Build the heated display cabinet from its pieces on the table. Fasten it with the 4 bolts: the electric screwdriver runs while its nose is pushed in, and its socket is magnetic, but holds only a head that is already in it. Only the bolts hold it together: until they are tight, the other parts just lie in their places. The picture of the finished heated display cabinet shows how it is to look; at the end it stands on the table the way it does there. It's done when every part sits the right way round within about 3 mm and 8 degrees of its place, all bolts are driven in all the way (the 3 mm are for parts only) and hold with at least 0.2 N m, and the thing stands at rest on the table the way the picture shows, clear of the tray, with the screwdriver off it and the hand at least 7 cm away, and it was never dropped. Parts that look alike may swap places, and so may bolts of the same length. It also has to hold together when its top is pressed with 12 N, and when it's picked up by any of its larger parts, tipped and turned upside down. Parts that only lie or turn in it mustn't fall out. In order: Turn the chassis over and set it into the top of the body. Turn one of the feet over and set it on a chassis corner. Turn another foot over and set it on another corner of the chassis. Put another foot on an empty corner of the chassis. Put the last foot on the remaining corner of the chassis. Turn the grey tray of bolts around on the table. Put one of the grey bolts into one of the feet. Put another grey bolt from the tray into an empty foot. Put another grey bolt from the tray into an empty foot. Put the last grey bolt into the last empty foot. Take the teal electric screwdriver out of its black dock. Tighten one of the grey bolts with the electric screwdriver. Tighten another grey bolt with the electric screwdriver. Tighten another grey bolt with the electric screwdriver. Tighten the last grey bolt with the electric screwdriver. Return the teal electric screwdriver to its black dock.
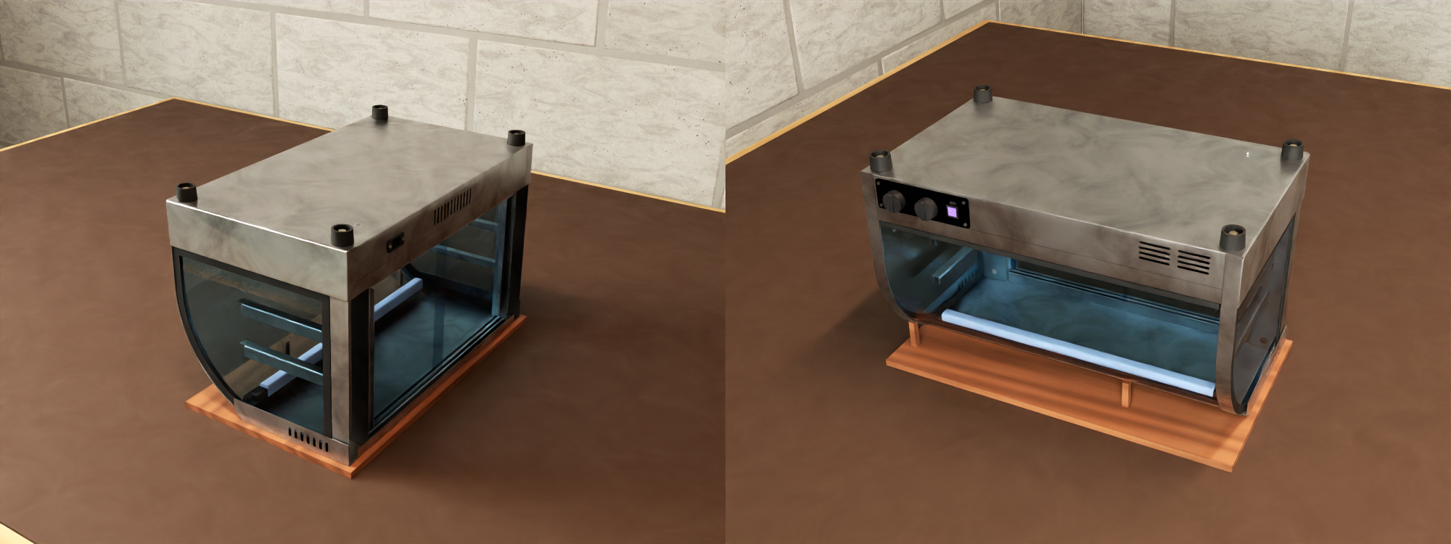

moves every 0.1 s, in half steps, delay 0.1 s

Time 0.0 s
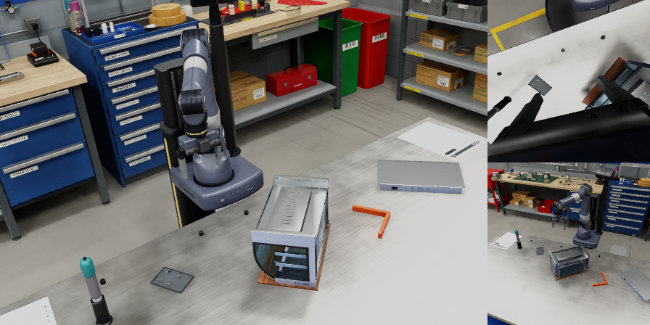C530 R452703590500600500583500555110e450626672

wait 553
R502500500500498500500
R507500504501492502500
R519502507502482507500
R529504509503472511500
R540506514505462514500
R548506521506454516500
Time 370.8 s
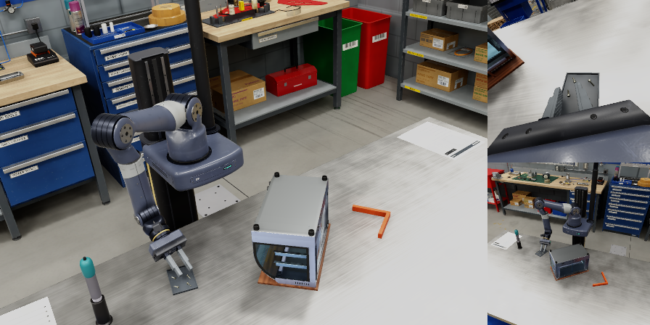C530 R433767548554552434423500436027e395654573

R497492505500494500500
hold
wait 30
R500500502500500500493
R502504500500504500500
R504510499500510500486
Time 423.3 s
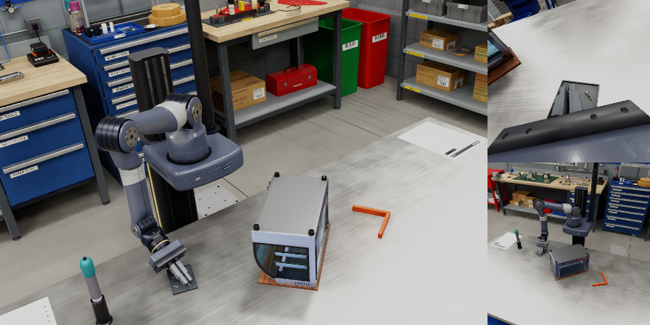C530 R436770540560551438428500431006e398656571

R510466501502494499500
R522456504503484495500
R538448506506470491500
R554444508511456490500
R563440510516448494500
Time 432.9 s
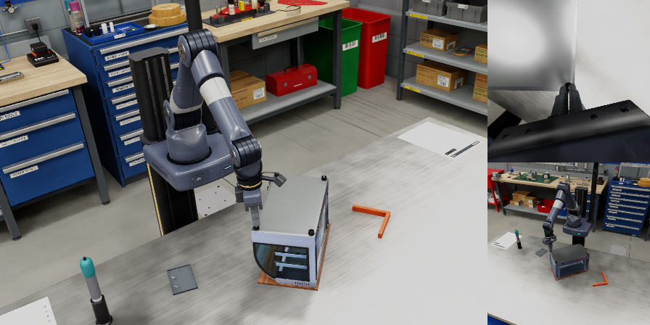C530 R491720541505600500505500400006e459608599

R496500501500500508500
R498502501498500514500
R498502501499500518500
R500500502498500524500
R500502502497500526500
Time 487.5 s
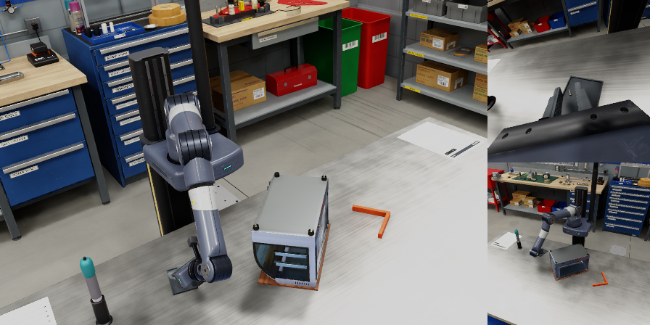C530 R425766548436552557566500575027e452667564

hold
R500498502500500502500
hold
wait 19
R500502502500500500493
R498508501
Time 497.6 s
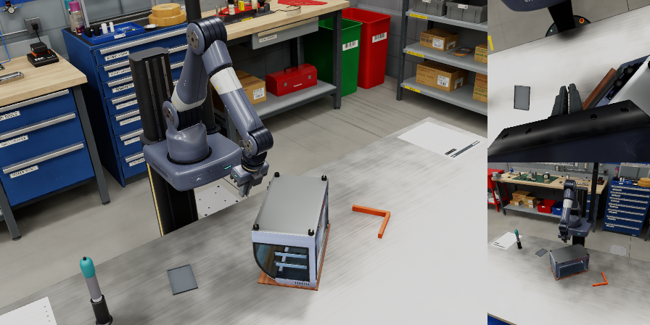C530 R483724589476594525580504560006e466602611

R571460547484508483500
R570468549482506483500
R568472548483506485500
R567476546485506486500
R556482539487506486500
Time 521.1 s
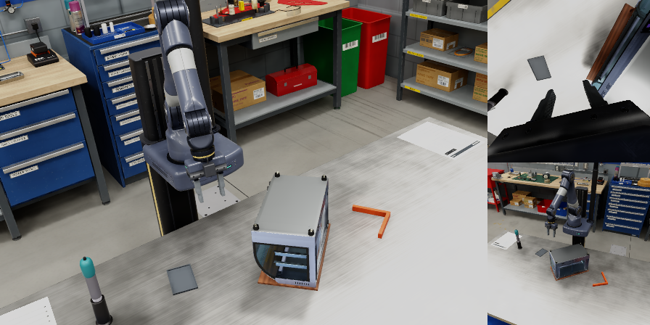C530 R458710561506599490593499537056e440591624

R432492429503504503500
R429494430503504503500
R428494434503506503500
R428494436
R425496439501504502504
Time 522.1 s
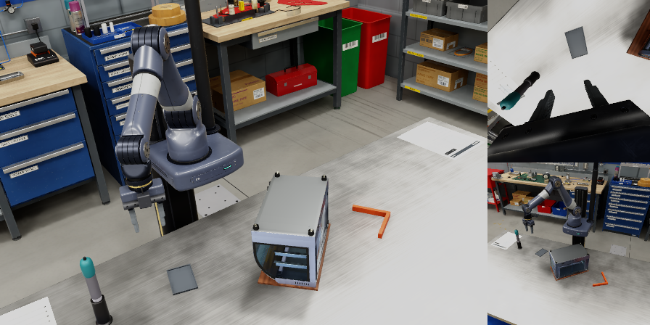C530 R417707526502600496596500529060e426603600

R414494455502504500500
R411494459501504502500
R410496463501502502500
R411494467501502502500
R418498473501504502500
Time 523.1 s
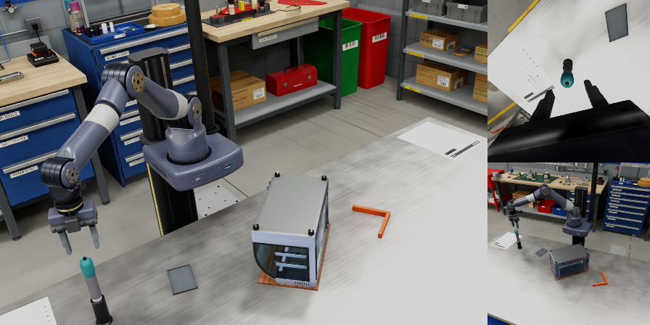C530 R378709510500600500597500524060e407622584

R501500502
R501498502502500500500
hold
hold
hold
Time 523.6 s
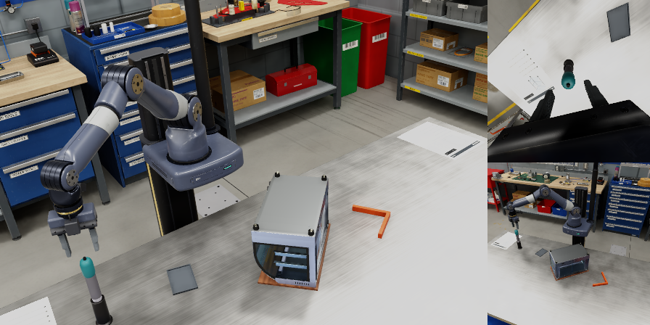C530 R378710510500600500597500524060e407623584

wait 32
R500506500
R500516498498500500503
R500530498
R500544500500500500494
R500550500
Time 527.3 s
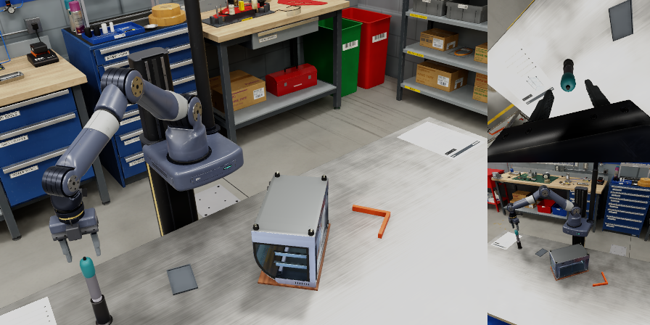C530 R378715509500600500597500524063e406624583

R500550500500500500492
R500548502
R500550502
R501540502
R501530502
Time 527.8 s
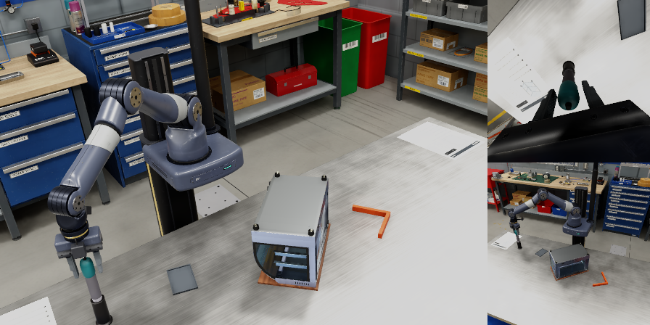C530 R377729509500600500597500524052e405631579

R501514502
R500504502500500500503
hold
R500500502500500500460
R501500502500500502460
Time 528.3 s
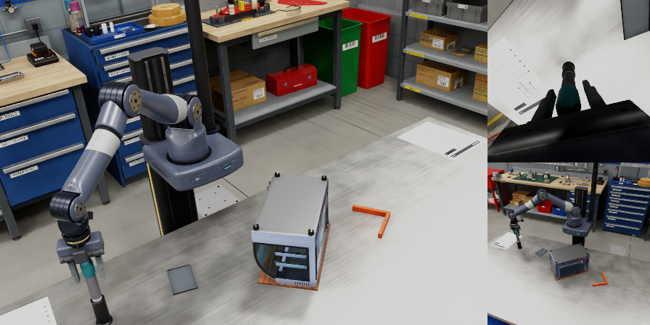C530 R377732509500600500597500524054e404633578

R502498500500500502460
R502496500500500500460
hold
hold
hold
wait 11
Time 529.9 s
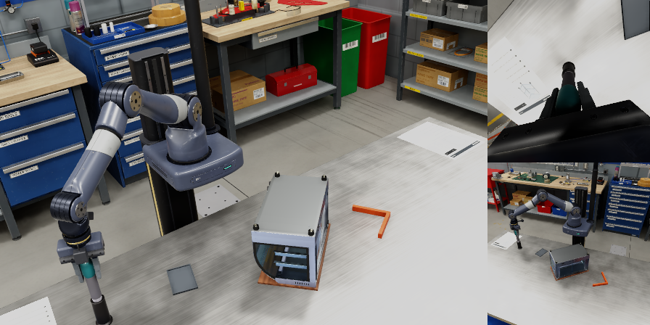C530 R377732509500600501597500524035e404633578

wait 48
R500494502
R500484502
R501470502
R501448502
R501434502
R500426502
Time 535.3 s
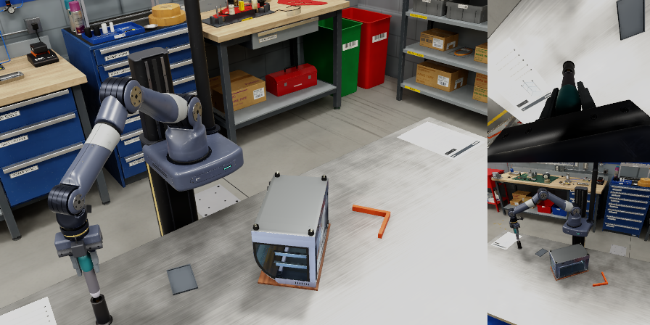C530 R377724509500600500597500524035e405630580

R500424502
R501426502
R507434504
R523452508
R543468511
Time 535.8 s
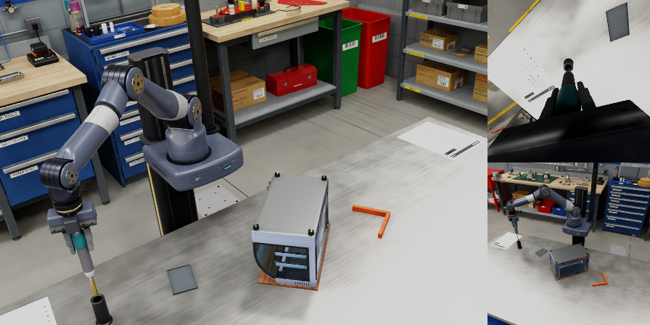C530 R378707509500600500597500524035e407623584

R566474517
R579474522500498500500
R591472525
R594472526
R594470526500498500500
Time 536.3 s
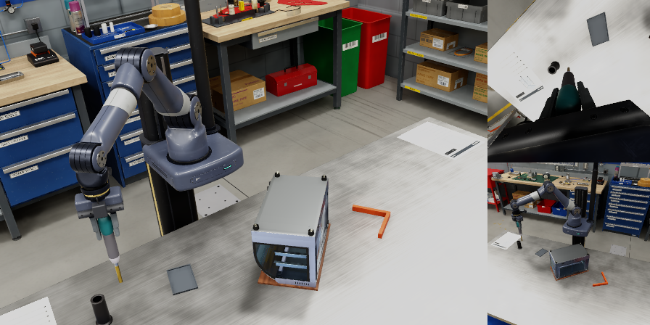C530 R398700514499600500597501525035e416613590

R594470526
R596472527
R596472527500498498500
R594472526
R592472528
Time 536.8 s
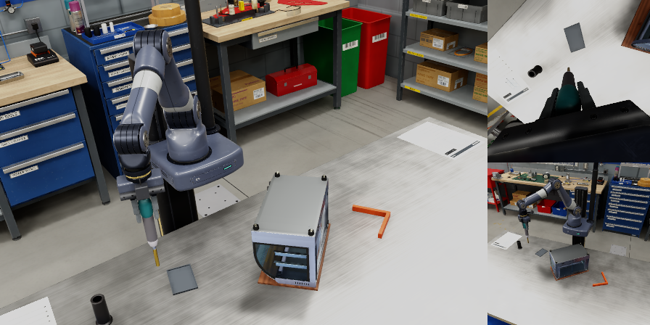C530 R424693520499600500596501527035e429604598

R593470526500498500500
R594468526
R593470526
R591468525500498498500
R591470525
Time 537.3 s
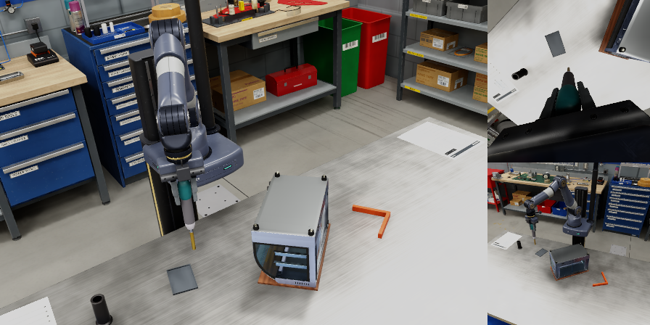C530 R450686526499600500596501528035e439599605

R593470526500498500500
R594470526
R593470526
R591472525500498498500
R587474524
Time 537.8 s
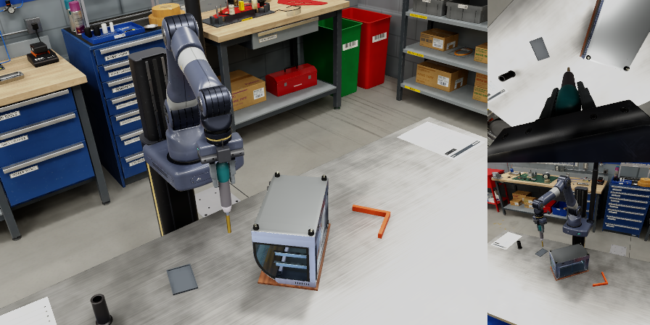C530 R476679532499600500596501529035e447598609

R573478521
R557482519498498500500
R537490516
R519500515
R502508515
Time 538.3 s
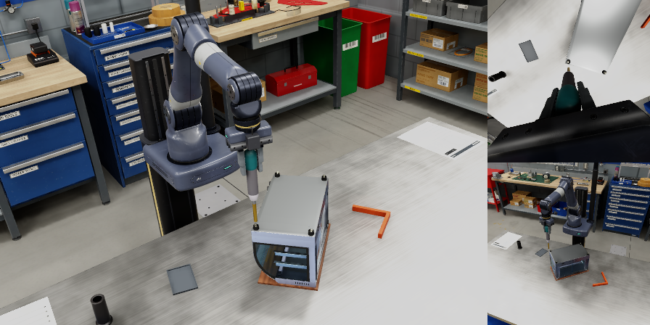C530 R492675537499600499595501531035e454599611

R496510515
hold
hold
R498496501
hold
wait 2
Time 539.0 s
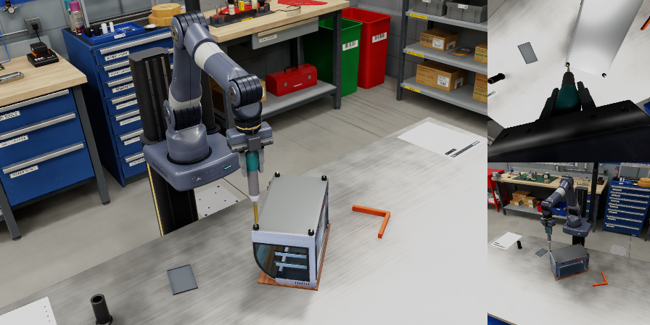C530 R492677539500600499595501531035e454598612

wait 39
R497498503
R494504509
R493508511
R493508513
R494506509
hold
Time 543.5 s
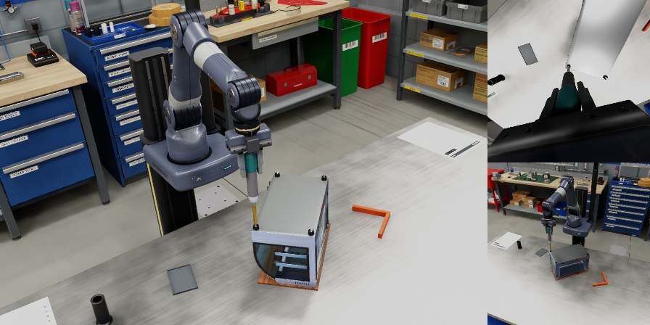C530 R491679541500600499595500531035e453597613

hold
hold
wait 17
R498502501
R497508503
R497512503
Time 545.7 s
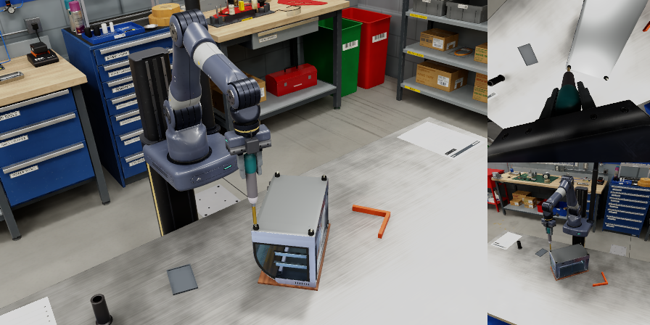C530 R491680541500600499595501531035e453597614

R498510501
R497512503
R498508501
hold
R498506501501502502500
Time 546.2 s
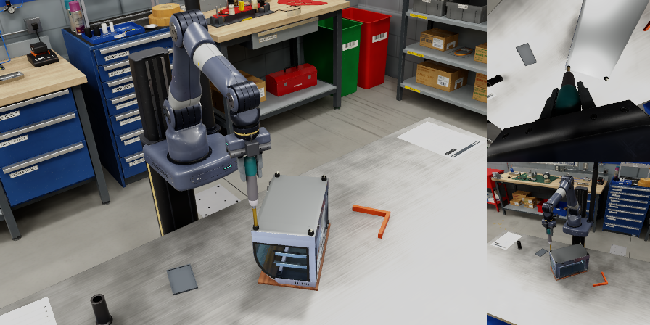C530 R491682542501600499595500531035e453597613

R497508503
R495508503
R495508503
R496508501
R496508499
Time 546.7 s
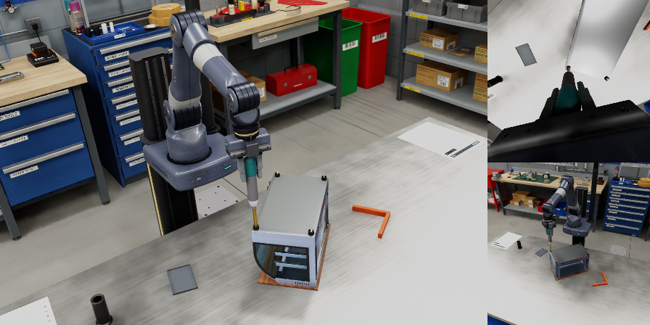C530 R491683542501600498595500530035e453597613

R496510499
hold
R500508502
R499508504501502502500
hold
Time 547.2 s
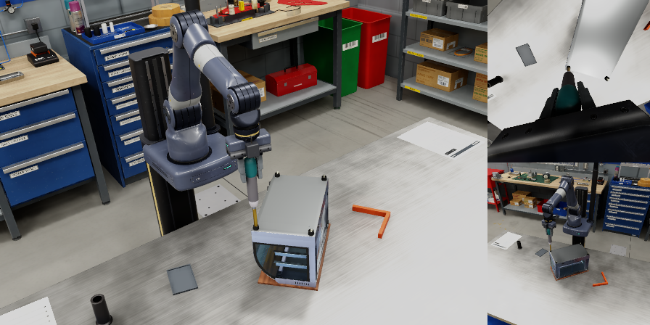C530 R491683541500600499595500530035e454597613

R500510502
hold
R504510501
hold
R503508503
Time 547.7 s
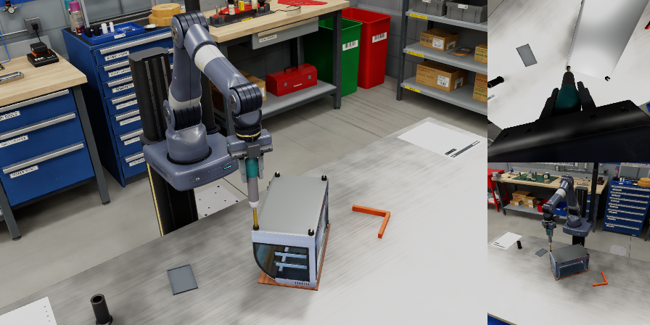C530 R491683541499600499596501529035e454598613

R503508503
R503510503
hold
R500510502501502496500
R498510501
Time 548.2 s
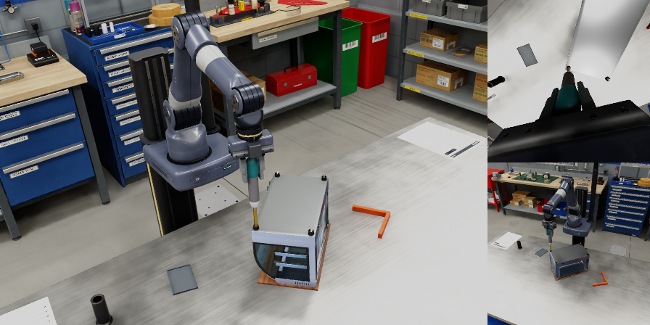C530 R492684541498600499596502529035e455598612

R496508501
R496510501
hold
hold
hold
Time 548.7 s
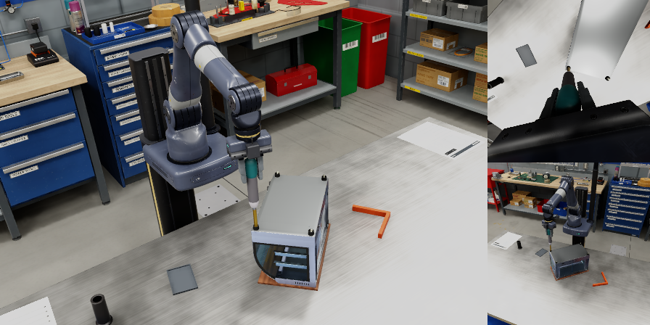C530 R491684541500600499596501528035e454598613

hold
hold
hold
R500510502502502500500
hold
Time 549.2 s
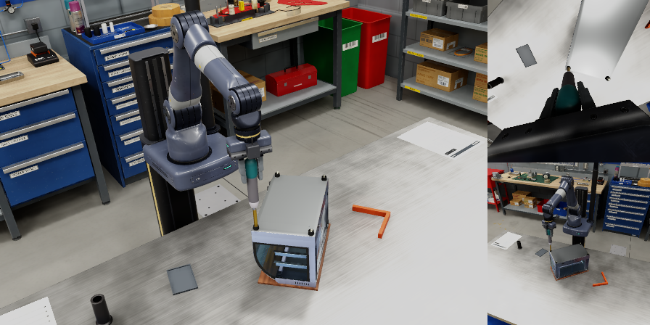C530 R491684541500600499596501528035e454598613

hold
hold
hold
R498510501
hold
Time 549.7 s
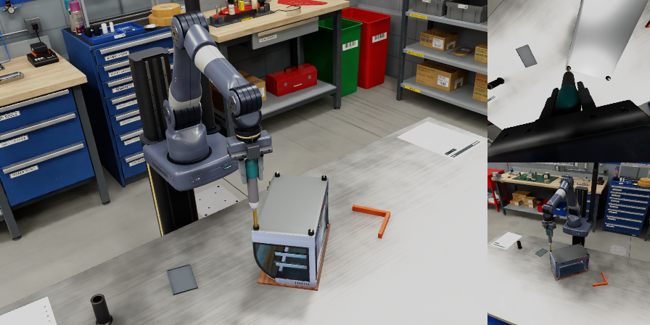C530 R491684541500600499596501528035e454598612

hold
hold
R499510504500502500500
hold
hold
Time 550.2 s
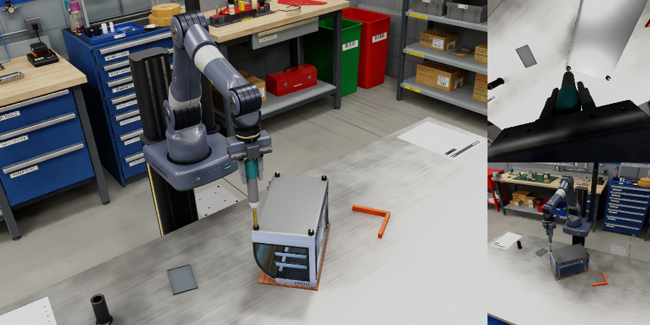C530 R491684541500600499596501527035e454598613

hold
hold
hold
hold
hold
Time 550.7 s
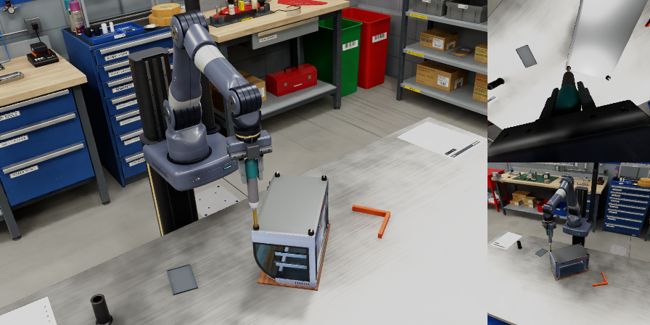C530 R491684541500600499596501527035e454598613

R498510501502502500500
hold
hold
hold
hold
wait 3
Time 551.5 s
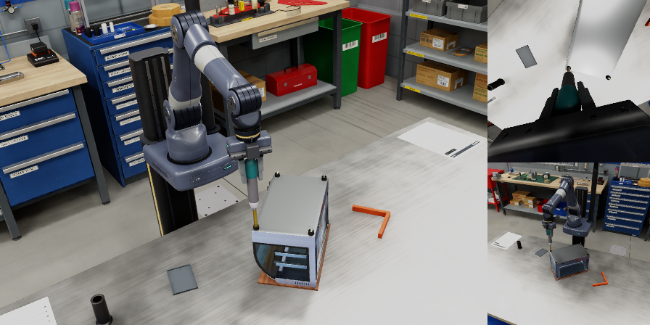C530 R491684541500600499597500526035e454598613

hold
hold
hold
hold
hold
